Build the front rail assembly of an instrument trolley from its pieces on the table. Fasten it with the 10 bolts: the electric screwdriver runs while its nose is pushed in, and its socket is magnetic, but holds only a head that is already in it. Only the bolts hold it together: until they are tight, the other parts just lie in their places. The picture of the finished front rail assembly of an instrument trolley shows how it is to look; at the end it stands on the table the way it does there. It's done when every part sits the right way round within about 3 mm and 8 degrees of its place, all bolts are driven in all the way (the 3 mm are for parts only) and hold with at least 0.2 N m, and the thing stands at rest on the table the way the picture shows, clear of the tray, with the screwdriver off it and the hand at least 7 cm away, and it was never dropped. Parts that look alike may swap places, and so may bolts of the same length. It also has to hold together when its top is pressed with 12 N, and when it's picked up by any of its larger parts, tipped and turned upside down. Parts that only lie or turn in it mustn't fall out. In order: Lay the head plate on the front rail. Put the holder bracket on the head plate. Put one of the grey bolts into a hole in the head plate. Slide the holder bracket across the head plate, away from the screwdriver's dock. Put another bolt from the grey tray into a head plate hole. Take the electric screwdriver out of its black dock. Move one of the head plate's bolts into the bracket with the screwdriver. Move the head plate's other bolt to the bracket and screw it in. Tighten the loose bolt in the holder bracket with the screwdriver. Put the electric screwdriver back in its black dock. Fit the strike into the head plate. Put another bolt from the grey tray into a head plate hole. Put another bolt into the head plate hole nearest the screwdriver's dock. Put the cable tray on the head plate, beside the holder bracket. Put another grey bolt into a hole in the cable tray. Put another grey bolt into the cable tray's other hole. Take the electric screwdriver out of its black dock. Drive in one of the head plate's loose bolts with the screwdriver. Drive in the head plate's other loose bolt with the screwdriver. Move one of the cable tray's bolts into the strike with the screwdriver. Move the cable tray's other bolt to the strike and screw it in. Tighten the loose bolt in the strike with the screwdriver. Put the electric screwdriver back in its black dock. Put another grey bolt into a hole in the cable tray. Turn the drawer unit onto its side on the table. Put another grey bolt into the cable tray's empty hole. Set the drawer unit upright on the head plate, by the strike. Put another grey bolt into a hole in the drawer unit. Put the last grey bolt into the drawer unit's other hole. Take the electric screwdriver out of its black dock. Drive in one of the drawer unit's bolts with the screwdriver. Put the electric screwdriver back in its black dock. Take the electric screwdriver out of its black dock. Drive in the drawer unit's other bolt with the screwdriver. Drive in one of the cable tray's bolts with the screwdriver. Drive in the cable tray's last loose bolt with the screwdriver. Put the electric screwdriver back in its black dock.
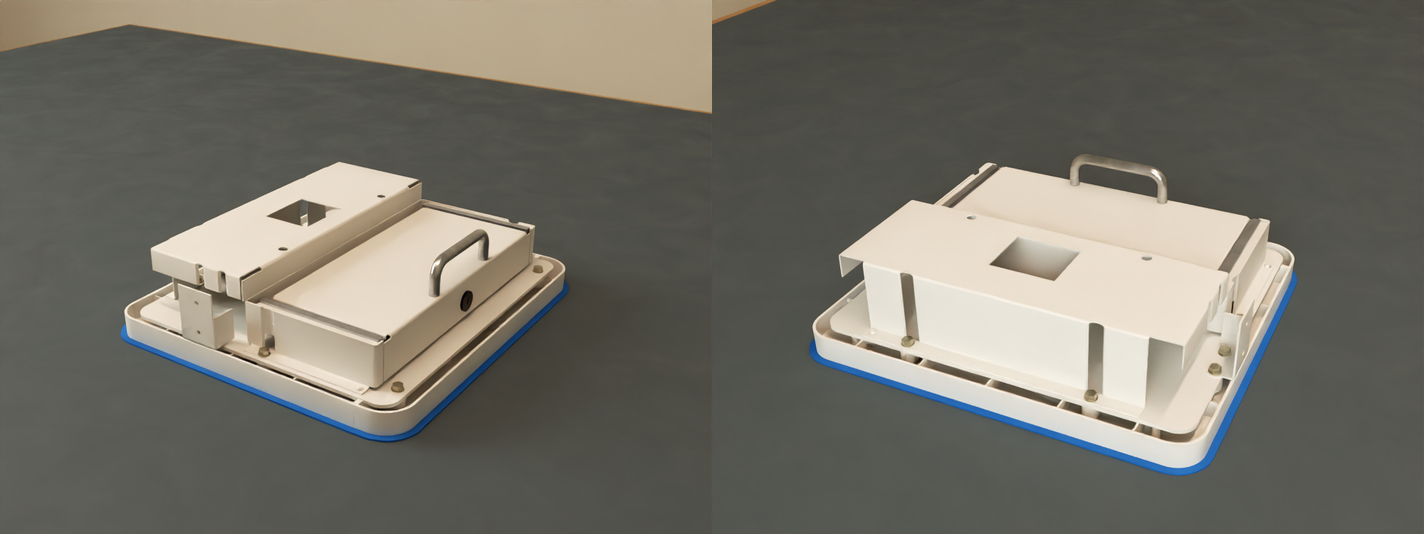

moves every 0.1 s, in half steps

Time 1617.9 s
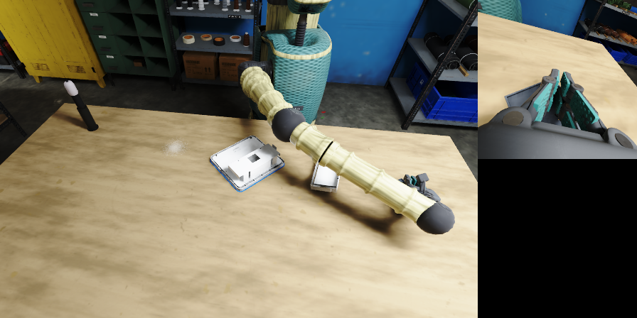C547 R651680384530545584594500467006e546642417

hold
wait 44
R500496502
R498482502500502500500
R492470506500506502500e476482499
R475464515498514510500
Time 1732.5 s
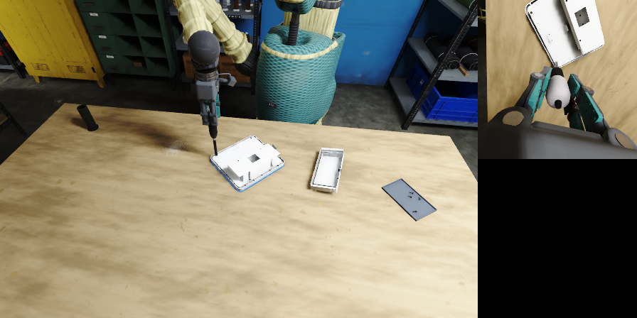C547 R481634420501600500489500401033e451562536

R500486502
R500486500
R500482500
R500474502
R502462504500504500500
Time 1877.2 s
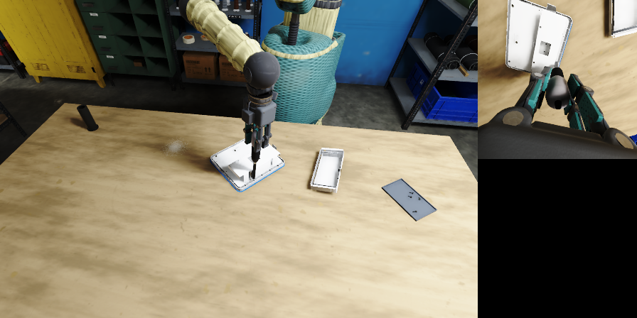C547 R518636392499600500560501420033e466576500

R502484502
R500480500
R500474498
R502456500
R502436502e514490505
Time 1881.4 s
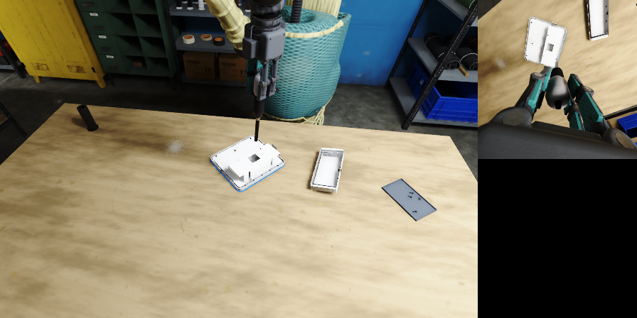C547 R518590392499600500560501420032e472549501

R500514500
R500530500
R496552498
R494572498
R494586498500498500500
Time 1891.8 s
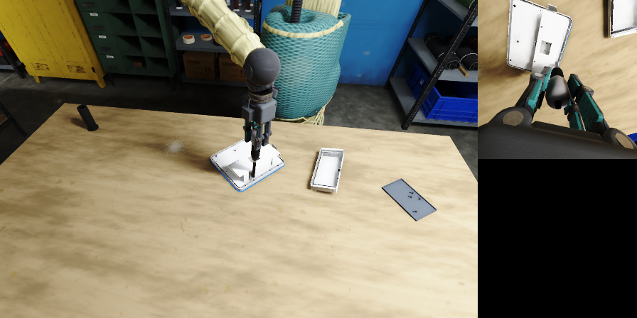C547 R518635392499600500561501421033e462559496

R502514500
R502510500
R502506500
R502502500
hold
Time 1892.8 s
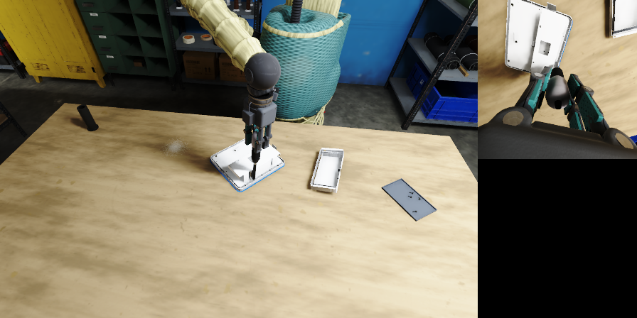C547 R518637392499600500561501421033e462560496

hold
hold
hold
hold
R500498502
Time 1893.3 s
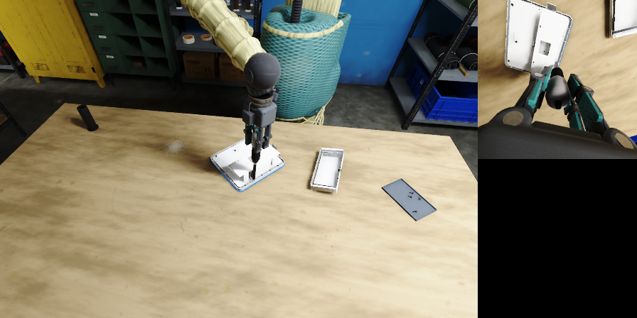C547 R518637392499600500561501421033e462560496

R500492502
R500486502
R502484500
R502488496502500502500
R505494488506500504500
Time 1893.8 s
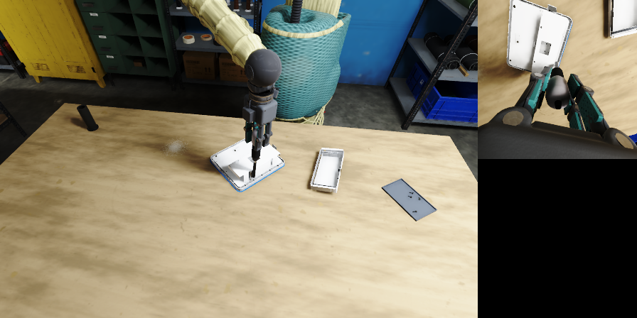C547 R518634391498600501561502421032e463559496

R507500478512500507500e530518465
R509502472514500509500
R509504470514500509500
R509502470514500509500
R509502470514500509500
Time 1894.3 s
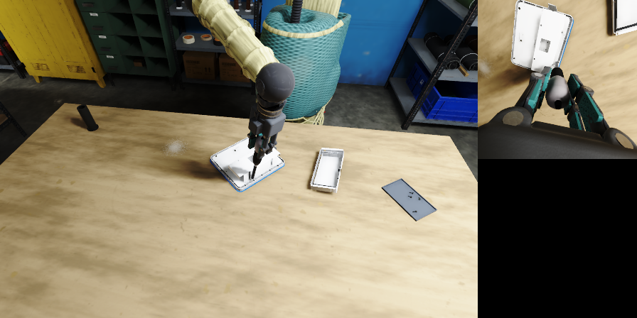C547 R521635384491599514560517422033e474565485

R509504470514500509500
R511504471516500509500
R511506472516500509500
R509506474514500509500
R507502478512500507500
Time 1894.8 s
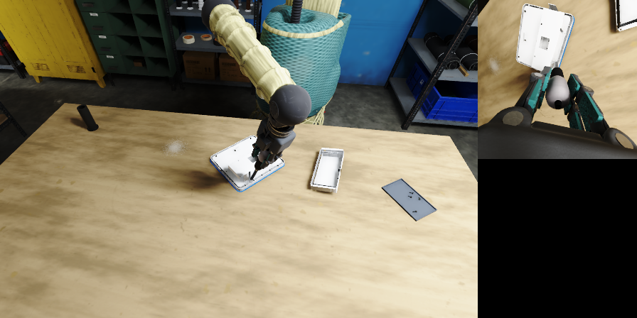C547 R523637376484595528558532425032e489574473

R505500484508500504500
hold
hold
hold
hold
hold
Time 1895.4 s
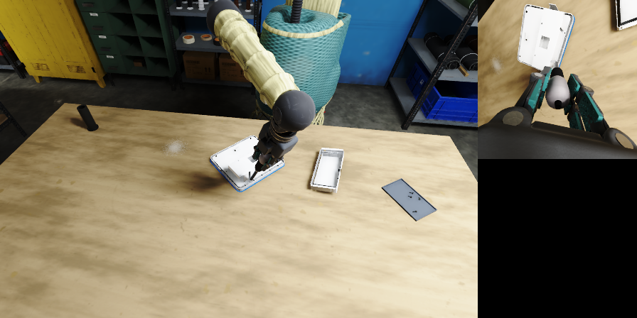C547 R524637374483594530558534426032e493577470

hold
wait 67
R500500502
R500502504
R498502504
R498500504
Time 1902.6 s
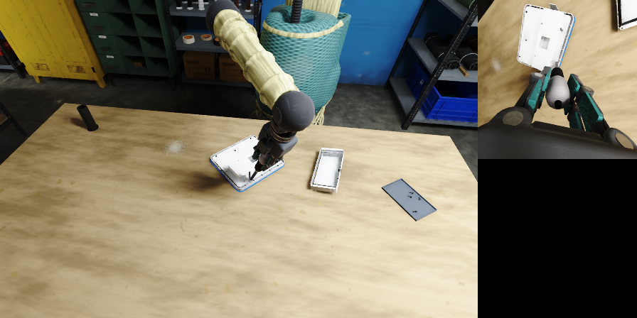C547 R524638375483594530558534426032e492577470

hold
R500498500
R500498500
hold
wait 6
R500500502
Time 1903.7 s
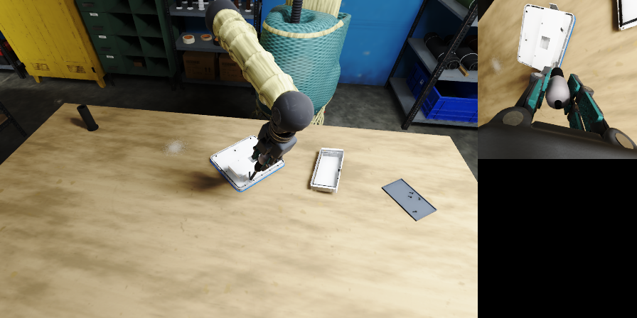C547 R523638375483594530558534426032e492576471

hold
R500500502
R500500502
R500498504502494500500
R502498502504482494500
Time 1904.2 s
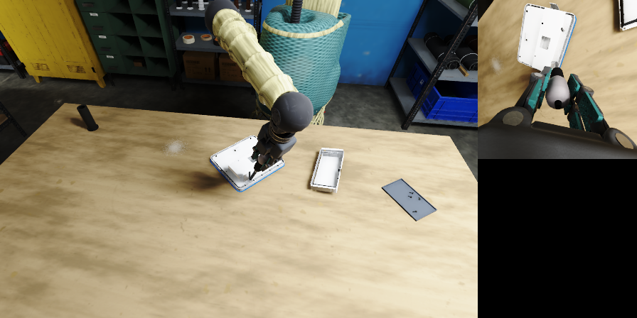C547 R523639376482594530559535427033e491576471

R502498502504472490500
R502498502504468490500
R502498502506468490500
R502498500507468488500e486514495
R500498500507466488500
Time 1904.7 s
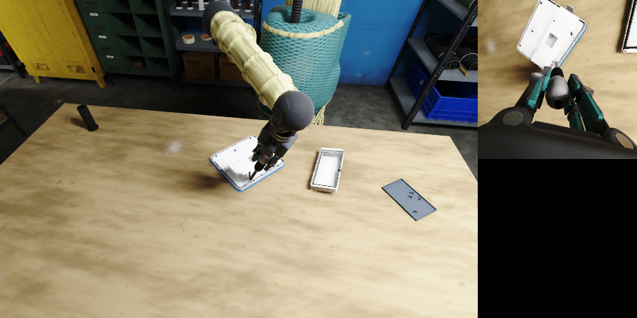C547 R524639376483594530581531450033e488578470

R498498502506466490500
R502498502506468490500
R502498502504468490500
R500498502505468488500
R500496502507468488500
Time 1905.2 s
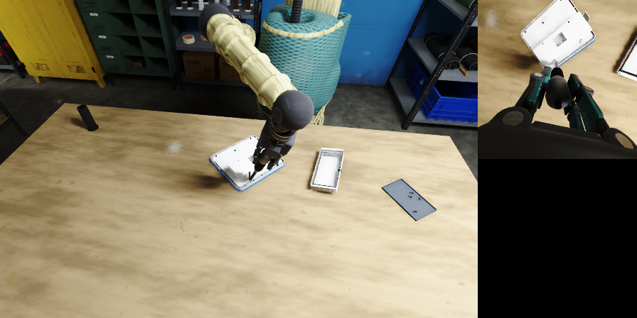C547 R523639377483594529595523479033e486580470

R500498500506472492500
hold
hold
R500498500500500500500
hold
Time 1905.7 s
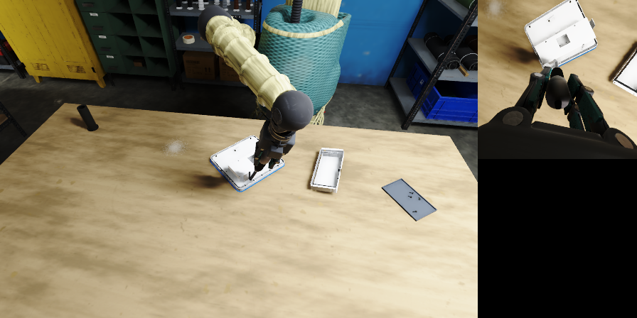C547 R523639376483594530598520492033e485581469

hold
hold
R500496502
hold
hold
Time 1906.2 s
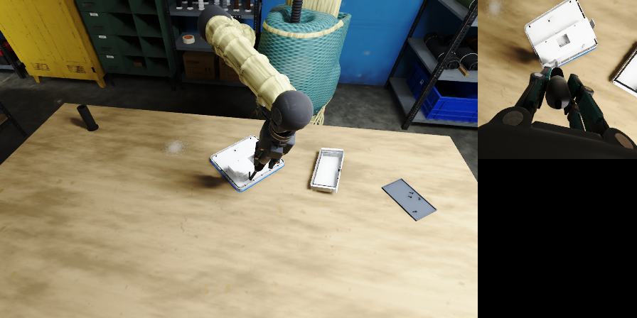C547 R523639377483594530598520492033e485581470

hold
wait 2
R498496504496500500500e484500505
R494494510492500498500
R489492516490500494500
R489490518490500494500
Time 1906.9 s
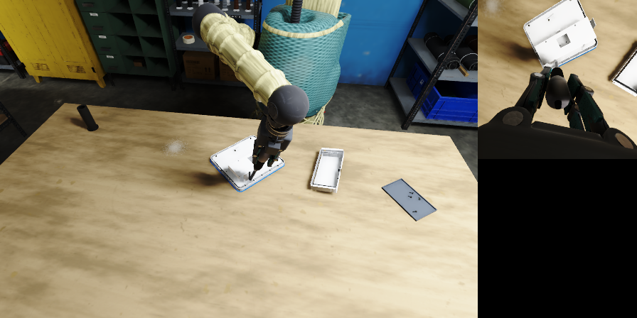C547 R522638378486596526598517491033e479579472

R491490518490498496500
R491488518490498496500
R491490520490500496500
R491492520490500496500
R491494518490500496500
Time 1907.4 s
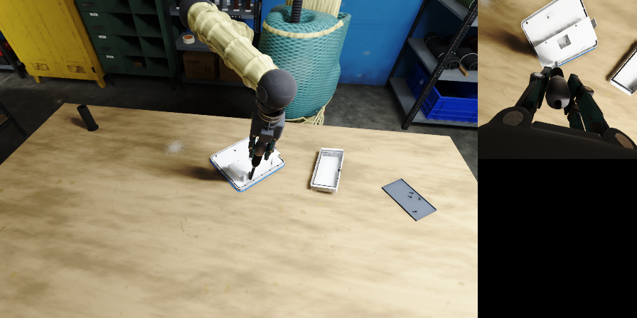C547 R520636383491598516599511490033e469574480

R491494518490500496500
R493496520490500496500
R493496520490500496500
R493496520490500496500
R491496518492500496500
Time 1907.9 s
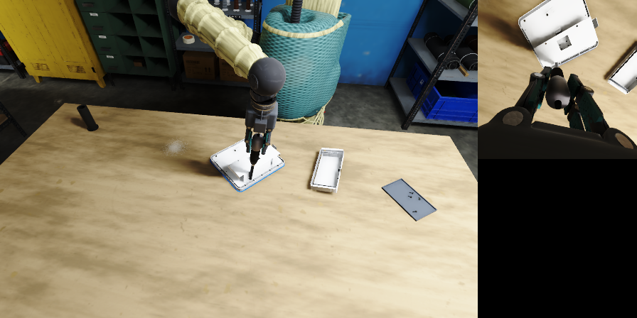C547 R517636388495600506599505489033e459570488

R491496518492500494500
R491496518492500494500
R493498514494500496500
R498498506
hold
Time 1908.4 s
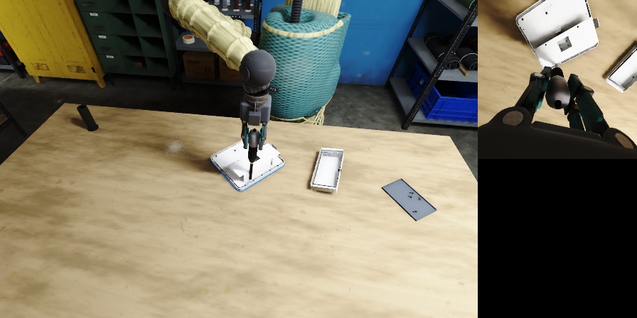C547 R515636392500600499599500489033e452569494

hold
hold
hold
hold
hold
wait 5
